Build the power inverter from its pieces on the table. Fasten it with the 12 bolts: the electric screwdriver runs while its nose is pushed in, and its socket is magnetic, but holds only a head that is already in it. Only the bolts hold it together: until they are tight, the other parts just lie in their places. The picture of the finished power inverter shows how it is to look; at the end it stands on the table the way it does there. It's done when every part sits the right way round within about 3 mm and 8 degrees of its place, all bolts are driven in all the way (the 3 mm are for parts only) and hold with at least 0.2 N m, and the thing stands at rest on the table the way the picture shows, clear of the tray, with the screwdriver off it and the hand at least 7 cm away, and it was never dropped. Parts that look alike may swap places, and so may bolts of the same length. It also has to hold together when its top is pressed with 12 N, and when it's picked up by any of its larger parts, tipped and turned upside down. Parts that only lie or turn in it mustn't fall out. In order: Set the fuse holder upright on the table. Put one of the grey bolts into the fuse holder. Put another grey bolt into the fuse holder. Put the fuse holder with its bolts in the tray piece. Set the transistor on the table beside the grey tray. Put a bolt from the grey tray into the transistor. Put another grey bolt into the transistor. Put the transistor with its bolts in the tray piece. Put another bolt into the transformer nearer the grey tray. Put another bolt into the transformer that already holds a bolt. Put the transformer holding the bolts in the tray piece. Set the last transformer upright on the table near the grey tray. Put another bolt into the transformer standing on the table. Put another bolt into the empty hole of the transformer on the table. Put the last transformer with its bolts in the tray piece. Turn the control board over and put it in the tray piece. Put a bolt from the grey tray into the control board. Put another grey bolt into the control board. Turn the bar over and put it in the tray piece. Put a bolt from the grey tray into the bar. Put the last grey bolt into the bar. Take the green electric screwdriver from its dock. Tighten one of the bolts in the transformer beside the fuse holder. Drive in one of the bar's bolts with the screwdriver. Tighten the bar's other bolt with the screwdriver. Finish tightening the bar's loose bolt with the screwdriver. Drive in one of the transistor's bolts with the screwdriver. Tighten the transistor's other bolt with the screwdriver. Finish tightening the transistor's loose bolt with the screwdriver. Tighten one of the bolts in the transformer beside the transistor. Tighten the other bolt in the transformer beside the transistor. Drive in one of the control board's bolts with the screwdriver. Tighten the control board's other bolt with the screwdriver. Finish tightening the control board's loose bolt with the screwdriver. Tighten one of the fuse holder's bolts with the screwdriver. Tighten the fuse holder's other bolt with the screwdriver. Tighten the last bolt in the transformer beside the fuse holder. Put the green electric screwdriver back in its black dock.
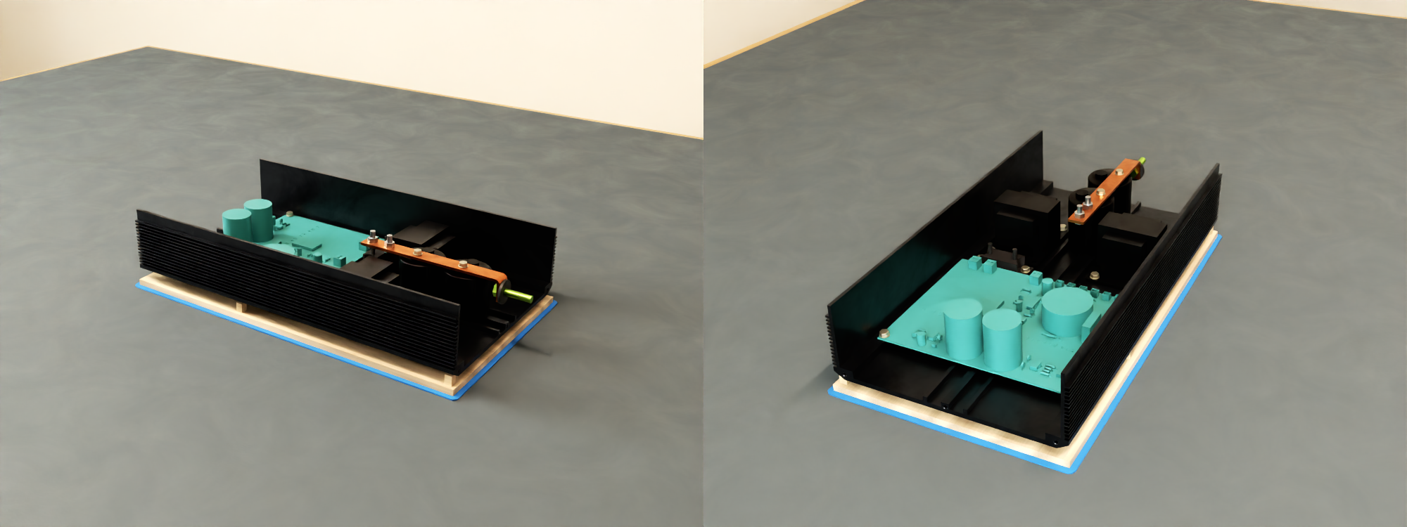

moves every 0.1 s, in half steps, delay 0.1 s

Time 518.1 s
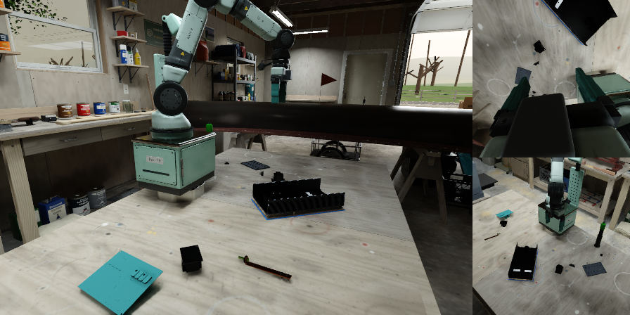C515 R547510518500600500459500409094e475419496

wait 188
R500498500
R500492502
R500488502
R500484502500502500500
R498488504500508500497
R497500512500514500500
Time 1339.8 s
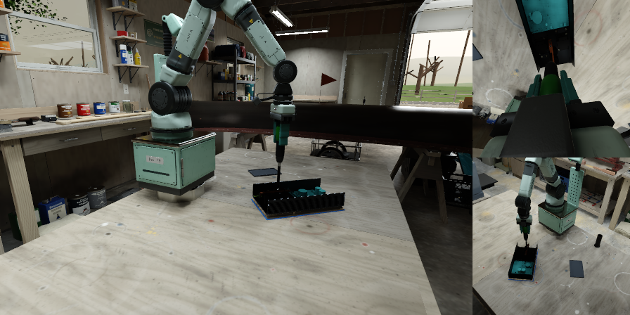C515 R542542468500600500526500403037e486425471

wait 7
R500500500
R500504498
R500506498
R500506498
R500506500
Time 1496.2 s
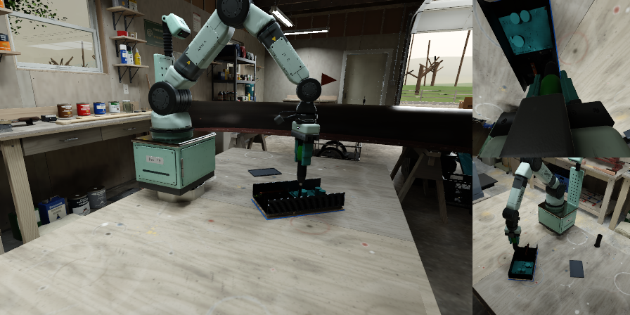C515 R559556455500600500526500403036e504439465

hold
hold
hold
hold
R500510500
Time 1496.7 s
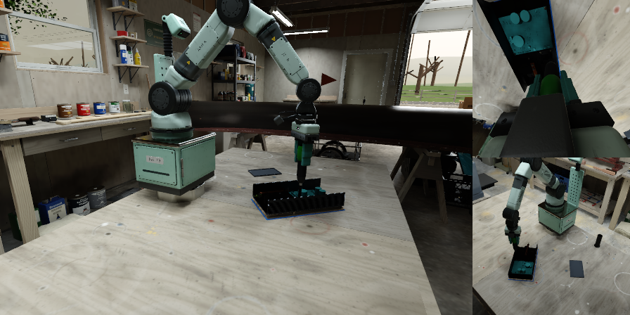C515 R559556455500600500526500403036e503439465

hold
hold
hold
hold
hold
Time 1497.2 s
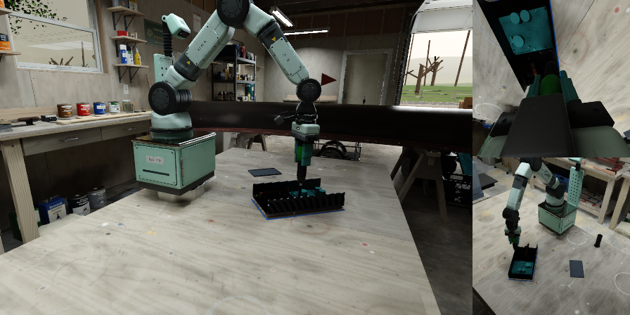C515 R559556455500600500527500404036e504439465

hold
R500510502
hold
hold
hold
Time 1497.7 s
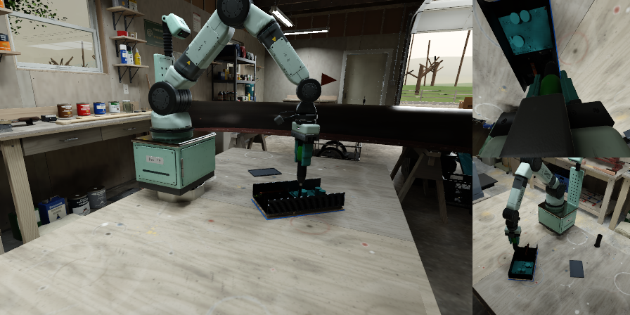C515 R559556455500600500526500403036e504439465

hold
hold
hold
hold
hold
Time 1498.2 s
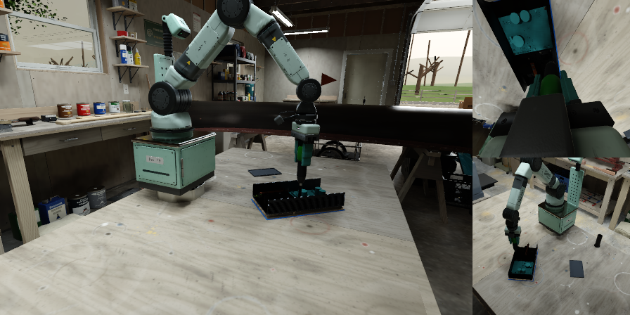C515 R559556455500600500526500403036e504439465

hold
hold
hold
hold
hold
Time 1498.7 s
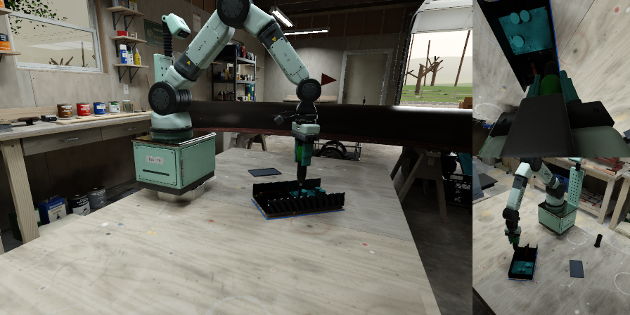C515 R559556455500600500526500403036e504439465

hold
hold
hold
hold
hold
